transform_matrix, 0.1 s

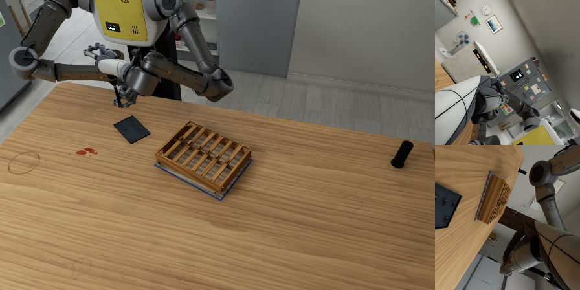R 499 140 941, 97 -1 -22, 2 100 4, 0, tips 19 45 122, 20 56 123, 7 48 68, -11 46 60. L 438 111 1164, -89 -45 8, -45 89 1, 0, tips 25 -82 121, 26 -86 104, 5 -36 67, -13 -35 64. Base. Camera 1395 764 1816, -66 -18 -73, -25 97 -1
right matrix: -0.224 0.018 0.974 0.499 0.044 0.999 -0.008 0.140 -0.974 0.041 -0.225 0.941; gripper: 0.000; thumb: 0.019 0.045 0.122; index: 0.020 0.056 0.123; middle: 0.007 0.048 0.068; ring: -0.011 0.046 0.060
left matrix: 0.079 -0.448 -0.890 0.438 0.031 0.894 -0.447 0.111 0.996 0.008 0.085 1.164; gripper: 0.000; thumb: 0.025 -0.082 0.121; index: 0.026 -0.086 0.104; middle: 0.005 -0.036 0.067; ring: -0.013 -0.035 0.064
base: 0.000 0.000 0.000

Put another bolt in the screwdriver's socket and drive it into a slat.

right matrix: -0.223 0.017 0.975 0.500 0.043 0.999 -0.008 0.141 -0.974 0.040 -0.223 0.943; thumb: 0.020 0.051 0.119; index: 0.021 0.051 0.121
left matrix: 0.076 -0.449 -0.890 0.438 0.028 0.894 -0.448 0.111 0.997 0.009 0.081 1.164; thumb: 0.028 -0.095 0.110; index: 0.025 -0.080 0.104; middle: 0.005 -0.040 0.062; ring: -0.013 -0.037 0.061
